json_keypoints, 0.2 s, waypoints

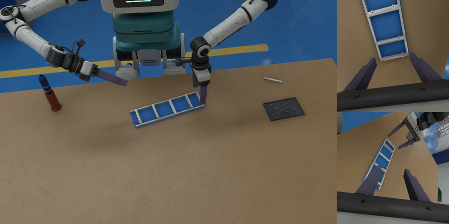R 429 -74 954, 0 83 -55, 67 41 62, 60. L 377 236 813, 0 1 -100, -97 -24 0, 90. Base. Camera 1350 150 1920, -62 -3 -78, 1 100 -5
{"right": {"points": [428.3, -173.7, 1020.2, 401.9, -90.2, 928.9, 455.6, -57.5, 978.4]}, "left": {"points": [377.0, 235.5, 932.6, 323.7, 222.8, 812.5, 430.7, 249.7, 812.8]}, "base": [0.0, 0.0, 0.000]}

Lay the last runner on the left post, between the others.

{"right": {"points": [447.1, -134.1, 1018.6, 396.6, -50.1, 935.0, 475.9, -17.6, 971.9]}, "left": {"points": [362.0, 284.2, 931.6, 316.7, 277.7, 811.5, 407.9, 292.2, 811.8]}, "base": [-0.1, -0.2, 0.000]}
